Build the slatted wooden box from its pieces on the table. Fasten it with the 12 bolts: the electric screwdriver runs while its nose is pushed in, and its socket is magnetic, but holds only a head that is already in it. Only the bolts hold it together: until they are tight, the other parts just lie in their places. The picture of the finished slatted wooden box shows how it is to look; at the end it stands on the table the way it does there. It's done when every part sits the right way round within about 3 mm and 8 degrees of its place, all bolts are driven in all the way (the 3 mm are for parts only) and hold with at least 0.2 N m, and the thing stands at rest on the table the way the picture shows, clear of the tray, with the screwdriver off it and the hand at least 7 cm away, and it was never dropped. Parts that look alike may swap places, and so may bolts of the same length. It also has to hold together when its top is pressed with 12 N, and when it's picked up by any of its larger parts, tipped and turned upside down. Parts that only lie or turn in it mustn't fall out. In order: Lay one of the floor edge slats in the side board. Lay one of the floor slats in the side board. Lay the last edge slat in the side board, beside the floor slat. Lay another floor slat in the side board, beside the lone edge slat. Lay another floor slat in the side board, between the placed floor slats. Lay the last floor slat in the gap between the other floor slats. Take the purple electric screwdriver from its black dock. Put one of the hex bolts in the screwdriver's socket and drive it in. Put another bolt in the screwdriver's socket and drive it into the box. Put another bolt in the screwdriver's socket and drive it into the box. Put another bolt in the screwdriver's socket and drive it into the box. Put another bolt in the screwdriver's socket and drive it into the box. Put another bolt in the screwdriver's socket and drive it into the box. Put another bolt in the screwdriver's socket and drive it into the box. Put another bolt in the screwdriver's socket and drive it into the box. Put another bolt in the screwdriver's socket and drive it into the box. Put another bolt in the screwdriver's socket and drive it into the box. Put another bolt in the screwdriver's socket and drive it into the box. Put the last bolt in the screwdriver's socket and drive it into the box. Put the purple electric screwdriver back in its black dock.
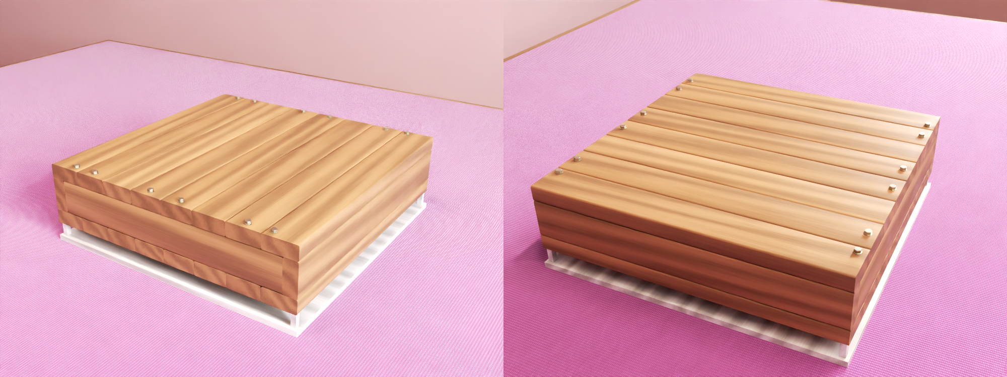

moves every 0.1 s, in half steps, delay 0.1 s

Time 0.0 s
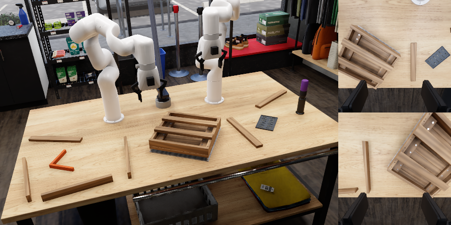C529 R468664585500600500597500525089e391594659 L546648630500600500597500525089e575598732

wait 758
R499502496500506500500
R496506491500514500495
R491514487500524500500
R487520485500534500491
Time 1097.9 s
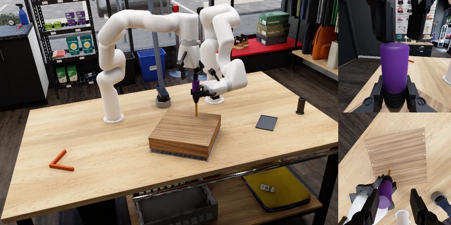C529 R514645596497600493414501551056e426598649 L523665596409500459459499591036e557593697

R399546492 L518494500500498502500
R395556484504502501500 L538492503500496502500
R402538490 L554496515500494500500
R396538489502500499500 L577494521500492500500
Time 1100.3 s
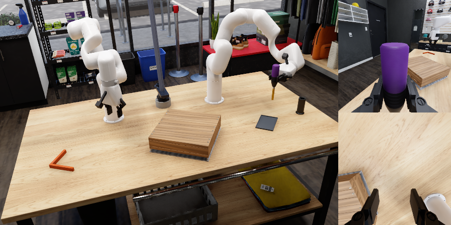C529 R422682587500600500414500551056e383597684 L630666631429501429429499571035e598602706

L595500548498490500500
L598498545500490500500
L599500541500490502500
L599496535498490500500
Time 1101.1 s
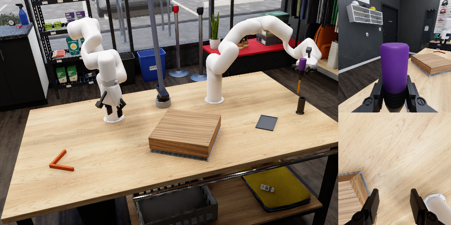C529 R422682587500600500414500550056e383597684 L674666649441501420420499559035e618619714

L531526508
L510526500
L501516496
hold
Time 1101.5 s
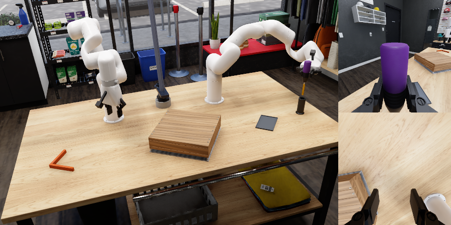C529 R423682587500600500414500550056e383597684 L680672651443500418418500557035e623627715

hold
L500498500
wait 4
L500500500
L500510500
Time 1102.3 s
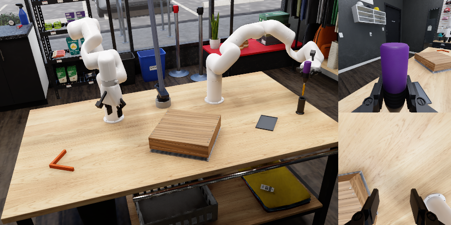C529 R422682587500600500414500551056e383597684 L680672651443500418418500557035e624627715

L502520500
L502528500500500502500
L500532498
L499538498
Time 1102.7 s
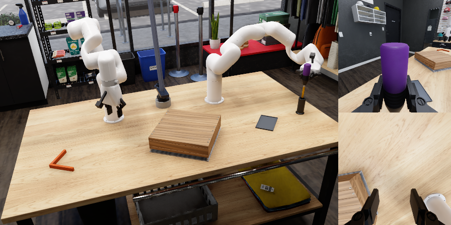C529 R422682587500600500414500550056e383597684 L680676651443500418418500557035e625629715

L497548497
L498556500
L498556500
L500552500
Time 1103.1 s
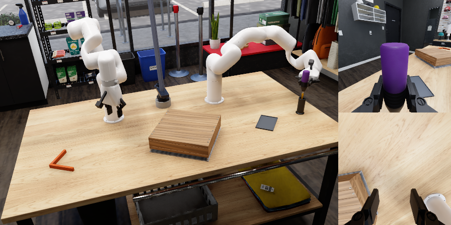C529 R423682587500600500414500550056e383597684 L680687651443499418418500557035e627633715

L500546500
L500534498
L500522498
L502514500
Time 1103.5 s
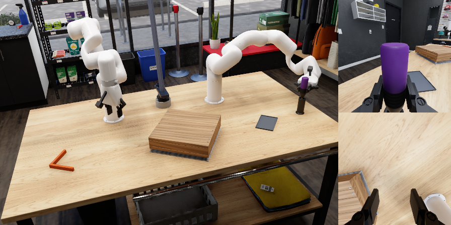C529 R422682587500600500414500550056e383597684 L680696650443499418418500557035e630638715

L502512500
L502514500
L500512500
L500506500
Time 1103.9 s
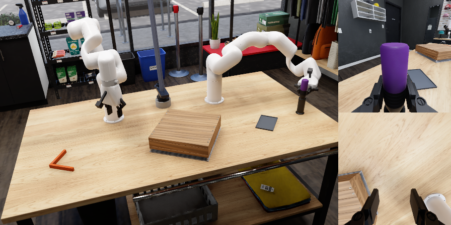C529 R422682587500600500414500551056e383597684 L680699650443500418418500557035e631641714

hold
L498500500
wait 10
L498500500500500500520
hold
